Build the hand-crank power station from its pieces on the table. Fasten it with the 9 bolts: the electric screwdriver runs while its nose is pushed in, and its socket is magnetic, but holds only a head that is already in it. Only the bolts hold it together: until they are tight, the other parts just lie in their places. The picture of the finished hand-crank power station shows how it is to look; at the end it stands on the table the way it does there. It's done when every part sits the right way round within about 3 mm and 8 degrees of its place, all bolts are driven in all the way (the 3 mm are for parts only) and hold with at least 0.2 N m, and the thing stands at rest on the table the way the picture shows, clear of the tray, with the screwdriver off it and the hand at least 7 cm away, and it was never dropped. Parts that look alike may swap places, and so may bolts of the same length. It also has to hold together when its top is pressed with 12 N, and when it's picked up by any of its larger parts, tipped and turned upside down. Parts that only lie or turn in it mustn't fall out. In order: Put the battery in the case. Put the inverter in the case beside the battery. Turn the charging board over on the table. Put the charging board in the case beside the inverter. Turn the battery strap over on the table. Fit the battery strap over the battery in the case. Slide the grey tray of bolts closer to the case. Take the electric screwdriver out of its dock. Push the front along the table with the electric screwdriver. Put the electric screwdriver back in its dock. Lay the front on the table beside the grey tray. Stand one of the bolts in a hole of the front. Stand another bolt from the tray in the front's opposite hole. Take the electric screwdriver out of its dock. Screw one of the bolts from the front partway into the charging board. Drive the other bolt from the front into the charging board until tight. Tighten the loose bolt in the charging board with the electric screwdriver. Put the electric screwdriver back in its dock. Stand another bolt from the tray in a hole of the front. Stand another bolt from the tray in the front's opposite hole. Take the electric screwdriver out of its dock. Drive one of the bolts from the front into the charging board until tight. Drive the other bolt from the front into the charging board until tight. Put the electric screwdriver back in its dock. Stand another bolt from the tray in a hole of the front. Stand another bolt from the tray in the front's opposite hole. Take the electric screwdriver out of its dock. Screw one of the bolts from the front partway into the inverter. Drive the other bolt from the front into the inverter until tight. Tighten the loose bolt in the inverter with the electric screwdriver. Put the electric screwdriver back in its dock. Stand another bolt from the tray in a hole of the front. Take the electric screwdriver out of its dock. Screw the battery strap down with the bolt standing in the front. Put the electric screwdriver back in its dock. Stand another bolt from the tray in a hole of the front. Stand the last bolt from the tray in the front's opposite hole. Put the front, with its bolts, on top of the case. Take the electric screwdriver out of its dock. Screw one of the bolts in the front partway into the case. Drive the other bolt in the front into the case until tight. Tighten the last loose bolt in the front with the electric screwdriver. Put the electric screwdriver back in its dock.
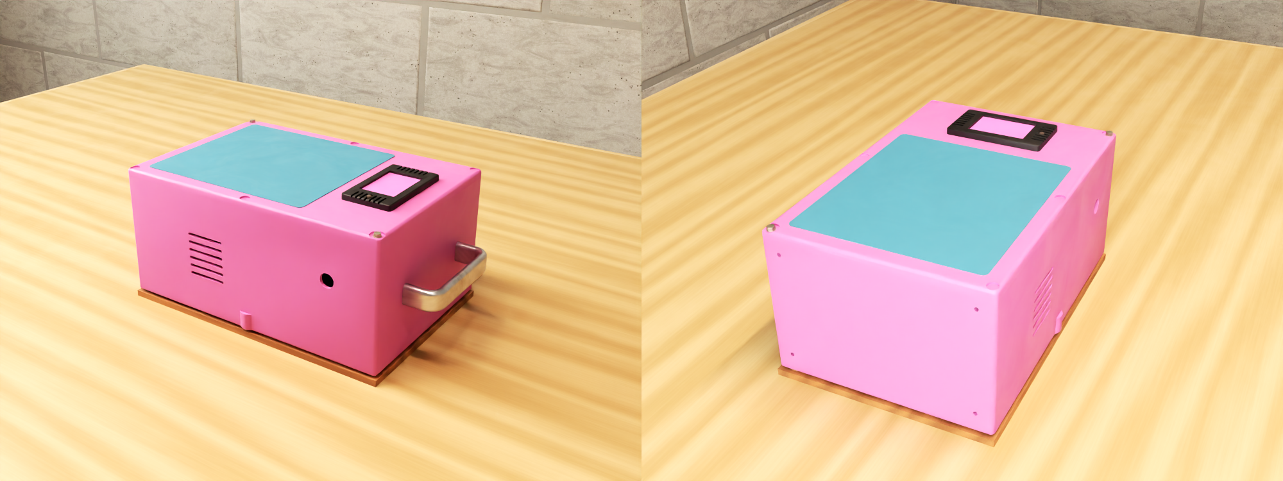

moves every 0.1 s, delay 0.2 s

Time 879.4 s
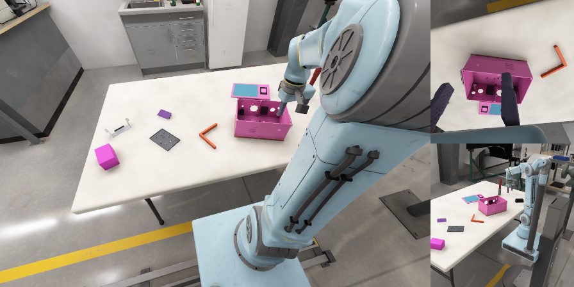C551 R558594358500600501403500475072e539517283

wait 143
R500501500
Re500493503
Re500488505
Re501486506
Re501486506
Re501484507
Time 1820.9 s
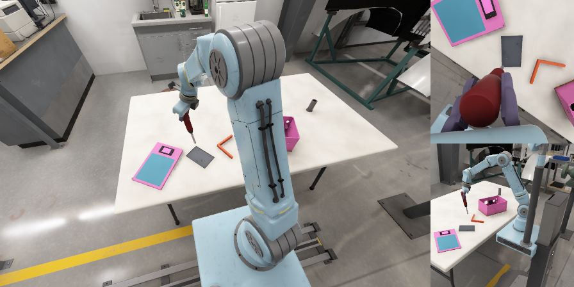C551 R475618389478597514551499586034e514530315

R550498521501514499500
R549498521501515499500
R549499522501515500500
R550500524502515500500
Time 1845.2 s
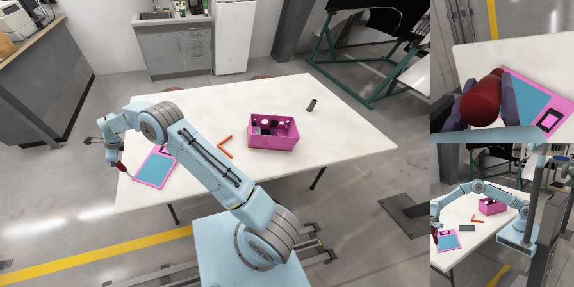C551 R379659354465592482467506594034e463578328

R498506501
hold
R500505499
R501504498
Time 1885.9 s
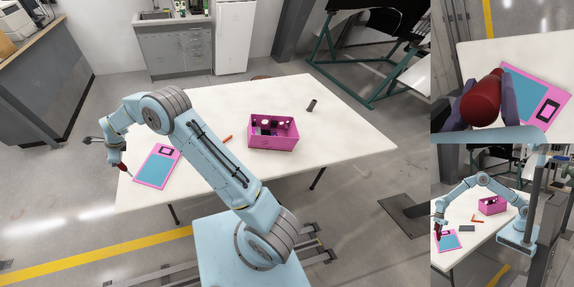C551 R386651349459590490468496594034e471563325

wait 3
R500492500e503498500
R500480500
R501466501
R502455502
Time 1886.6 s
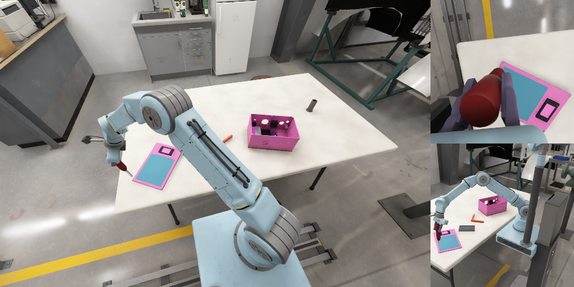C551 R386647349459590490468496594034e472561324

R508449504500502499500
R517449507500505498500
R527457512499508498500
R537469517498511497500e527475496
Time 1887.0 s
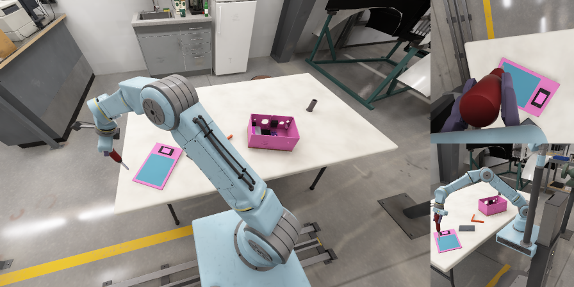C551 R391624351460591492472496596034e477551319

R544482519498512496500
R549490521499513496500
R551496521499514496500
R551499521498515496500
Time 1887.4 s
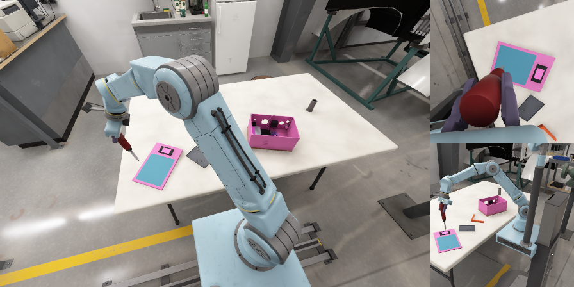C551 R410618359463593497490500600034e489541317

R550500521498514496500
R551500522499514496500
R551500523500514497500
R551500524499514497500
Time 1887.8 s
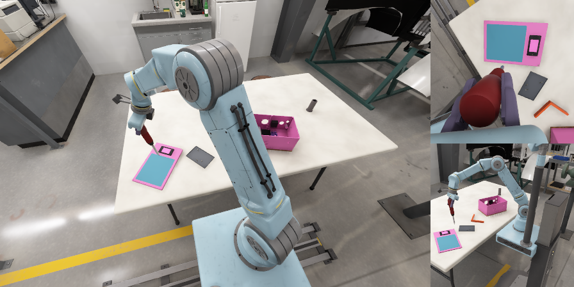C551 R429618367468595501509501600034e499535315

R552500524499515497500
R550499523500515497500e519493501
R549499522500514498500
R549500523500514498500
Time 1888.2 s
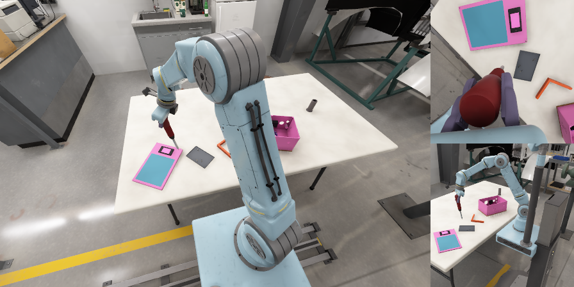C551 R451618378473596508531501595034e507531315

R549501522500514498500
R549500521500515498500
R550499522500515498500
R549499522501514499500
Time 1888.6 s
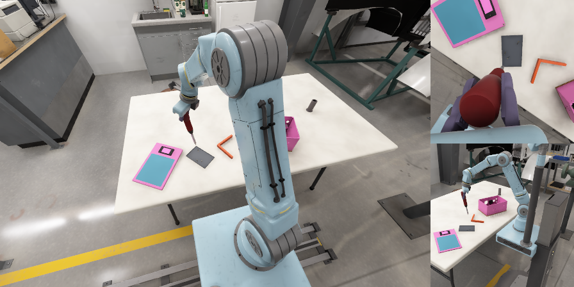C551 R475619388478597514553500585034e514530315

R550498522501514499500
R551497522501515499500
R550498523501515499500
R551499522502514500500
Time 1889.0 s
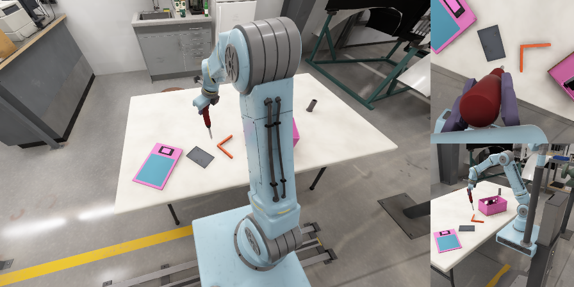C551 R494618397482597519568498574034e519530317

R551500521502514500500
R551500522502515500500
R549500523502514500500e516506513
R549500523502514500500
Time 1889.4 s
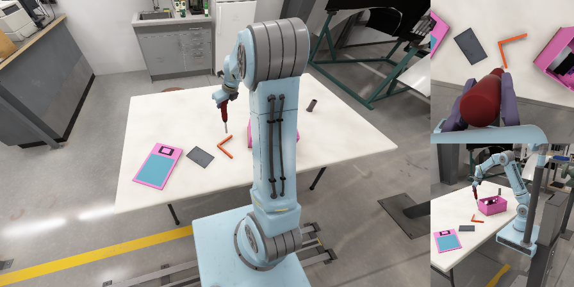C551 R517618406487596525582496557034e524531322

R551499523502515501500
R550500522503514501500
R551500522503514501500
R552498523503514501500
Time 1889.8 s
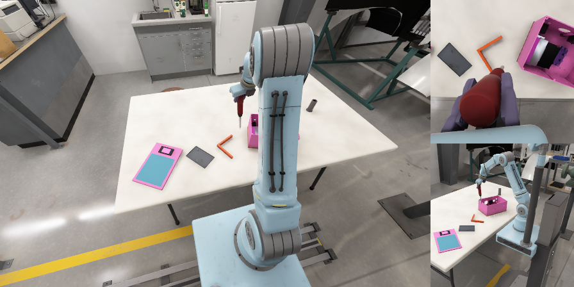C551 R538619416492595530592496538034e531535328

R551498524503514502500
R551499523503514502500
R550500522504514502500
R550501521504514502500
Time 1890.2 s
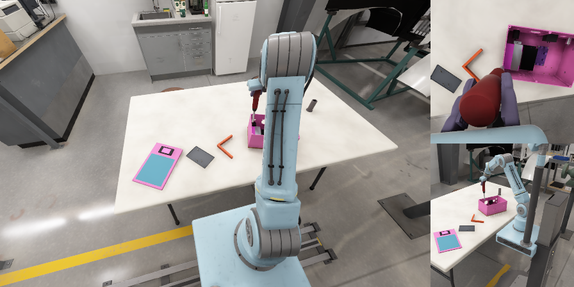C551 R561619426497593535598497517034e538541336

R544507519503512502500
R535517515503510501500e520518516
R521528510502506501500
R508536504501502500500
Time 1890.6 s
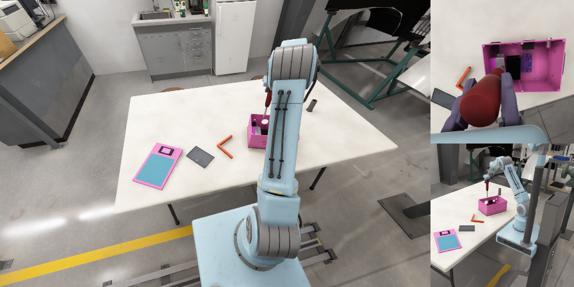C551 R580623434501592540600499499034e547549344

R500541501
R498541499
R500535499
R499528499
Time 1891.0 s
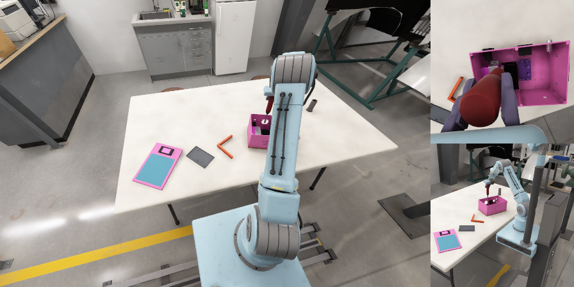C551 R582639436502591541600499497034e550555349

R498517498
R499506498
hold
R500499500
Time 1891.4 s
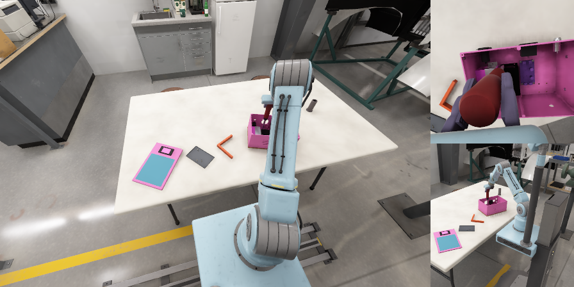C551 R582648435502591541600499497034e551559352

hold
hold
hold
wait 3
R500499500500500501500
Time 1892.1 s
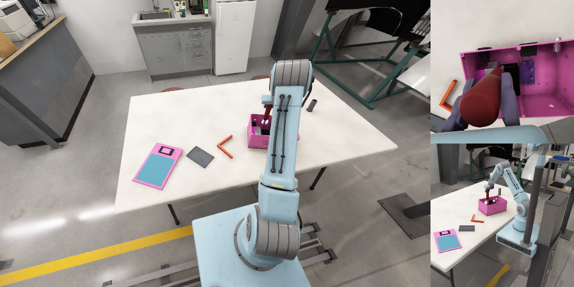C551 R582648436502591541600499497034e551559352

hold
hold
R500499499
hold
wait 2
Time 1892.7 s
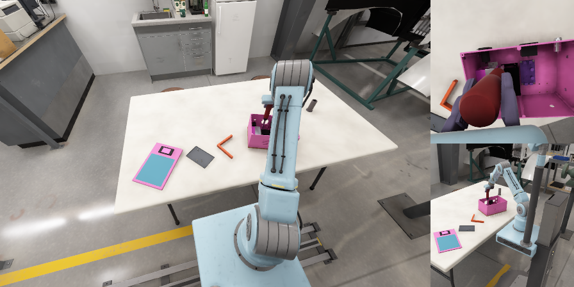C551 R582648435501591541600500497034e551559352

hold
hold
hold
hold
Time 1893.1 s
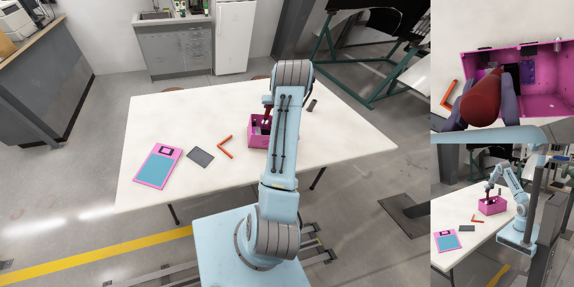C551 R582648435501591541600500497034e551559351

hold
hold
hold
hold
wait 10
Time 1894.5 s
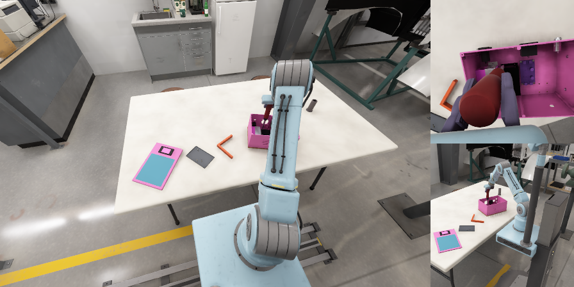C551 R582648435501591541600500497034e551559351

hold
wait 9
R499501500
R499504499
R499506499
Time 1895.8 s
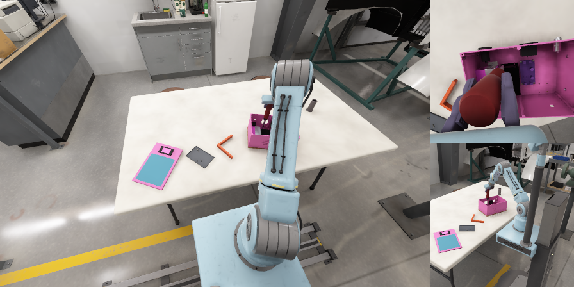C551 R582648435501591541600500497034e551559352

R500508499
R500510500
R499510501
R499503501
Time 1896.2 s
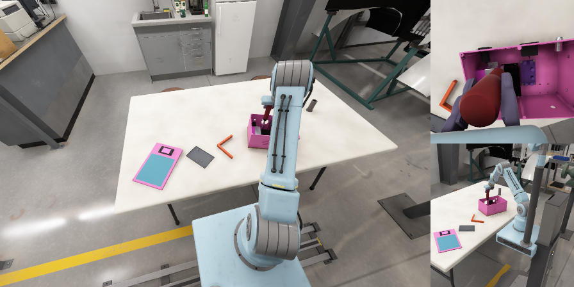C551 R582650435501591541600500497034e552560353

R500499500500500500500
hold
hold
hold
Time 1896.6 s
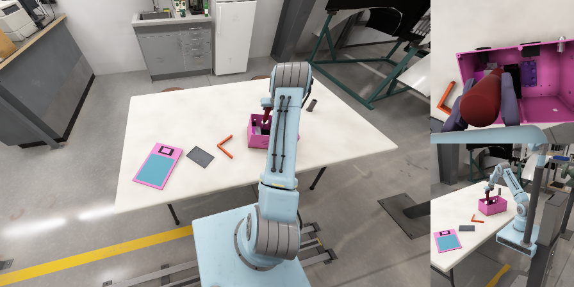C551 R582652436502591541600500497034e552561353

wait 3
R500500500
hold
R500501499
R500501499
R500502500
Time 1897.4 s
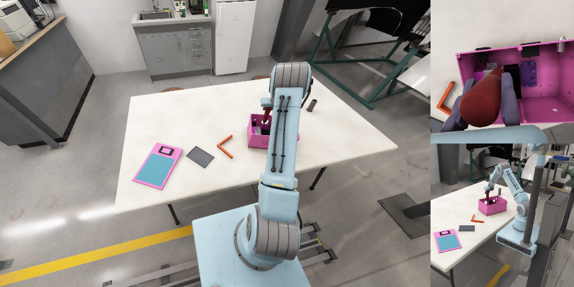C551 R582653436502591541600500497034e552561353

hold
R499501499
hold
hold
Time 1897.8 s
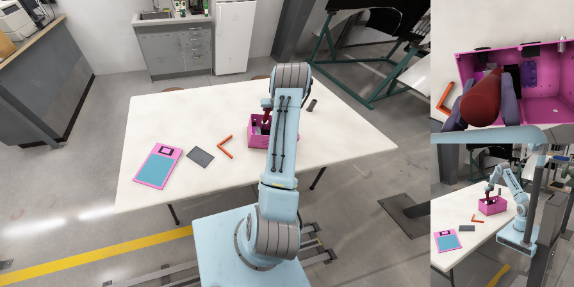C551 R582653436502591541600500497034e552561353

R500499500
hold
hold
hold
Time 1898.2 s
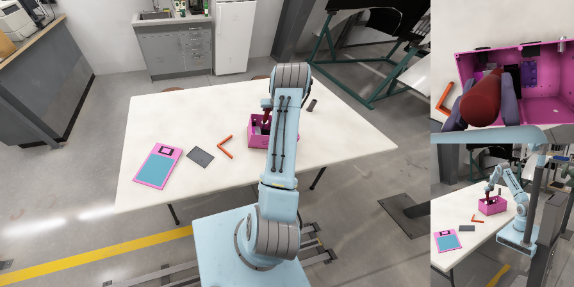C551 R582654436502591541600499497034e552562353

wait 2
R500500499
R500501500
R500502500
R500502500
R500502500
hold
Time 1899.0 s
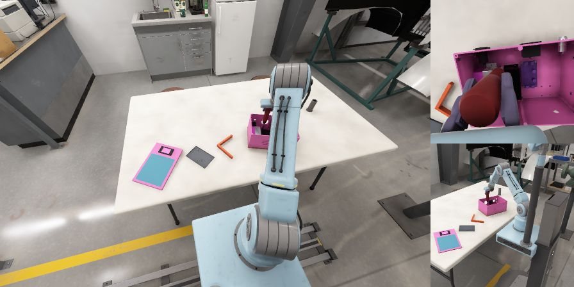C551 R582655436502591541600500497034e552562354

R499500500
hold
hold
hold
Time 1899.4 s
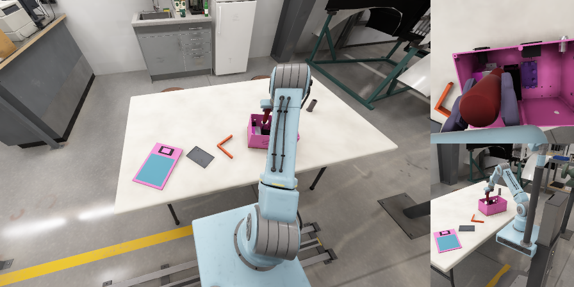C551 R582655436502591541600499497034e552562354

hold
R500500499
R501500498
R503501497
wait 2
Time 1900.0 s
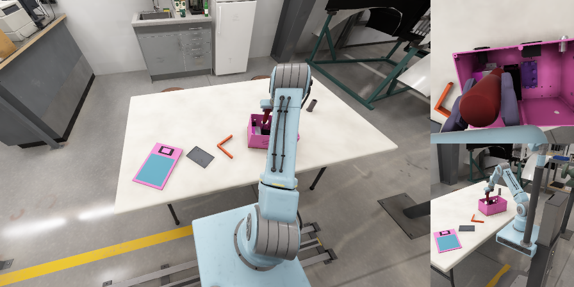C551 R582655435501591541600500497034e553562353

R499500502
R498500504
hold
hold
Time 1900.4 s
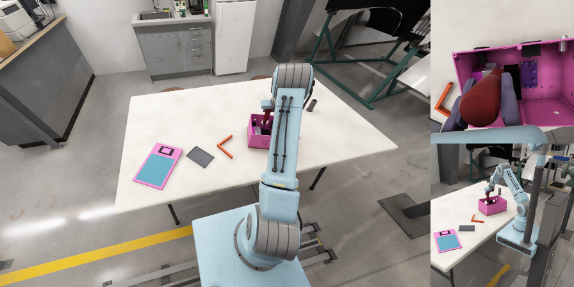C551 R582655436501591541600500497034e552563354

R499500498
R499500496
R499500496
hold
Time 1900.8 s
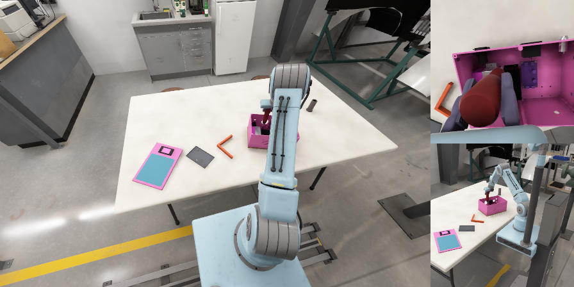C551 R582655435502591541600499497034e552562353

hold
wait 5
R501500500
R503501502
R504501503
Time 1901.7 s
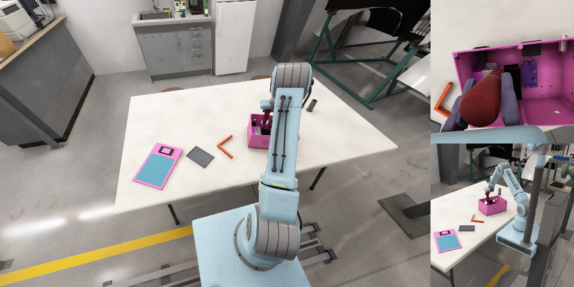C551 R581655435502591542600499497034e553561353

R503500502
R500500500
R496500499
R495500499
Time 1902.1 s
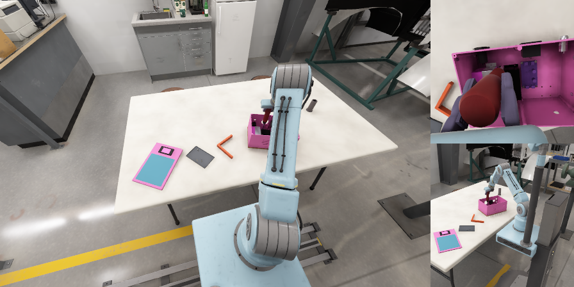C551 R582655436501591540600501497034e553562354

hold
R500500499
R504500498
R505500498
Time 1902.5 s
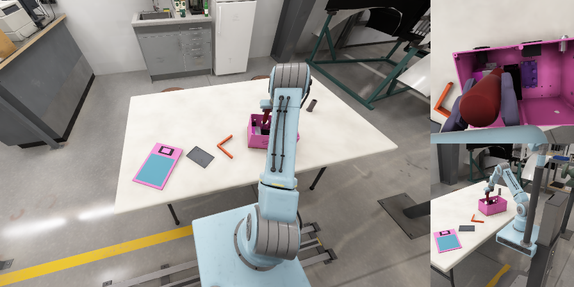C551 R581655435502591541600499497034e552562354

hold
hold
hold
hold
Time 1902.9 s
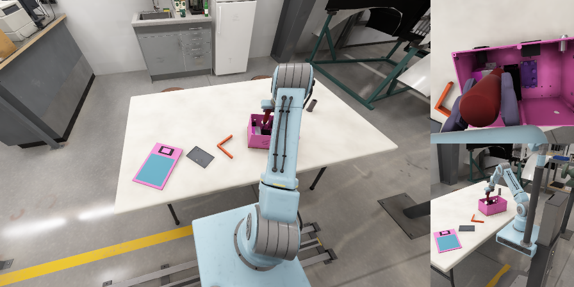C551 R582655435501591541600501497034e554562353

hold
hold
hold
hold
R498500502
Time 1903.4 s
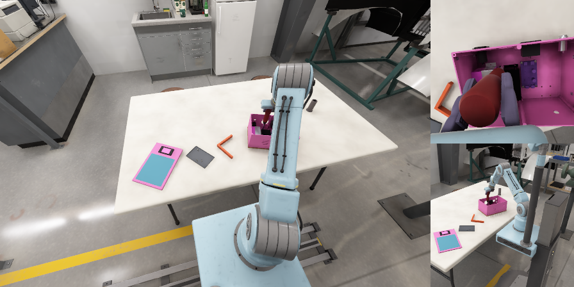C551 R582655435501591541600501497034e554562353

R496500504
R496500504
hold
R499500498
R501500494
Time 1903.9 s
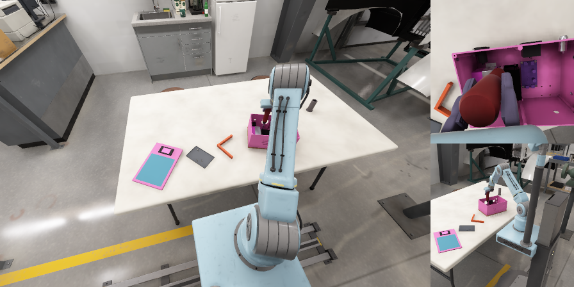C551 R581655436502592540600499497034e551563354

hold
hold
R501500502
R502500505
